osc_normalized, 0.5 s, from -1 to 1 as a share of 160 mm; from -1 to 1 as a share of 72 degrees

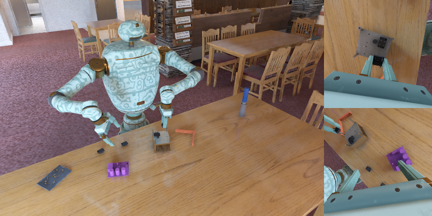R 471 -299 205, 2 46 -89, 75 -59 -29, 110. L 453 13 144, -2 -10 -99, -96 29 -1, 28. Base. Camera 1410 -540 930, -74 42 -52, 50 86 -2

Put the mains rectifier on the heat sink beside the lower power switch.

[0.003, -0.050, 0.001, -0.019, 0.026, -0.024, -1.00, -0.006, 0.007, -0.205, 0.060, -0.008, -0.047, 0.64, 0.000, 0.000, 0.000]
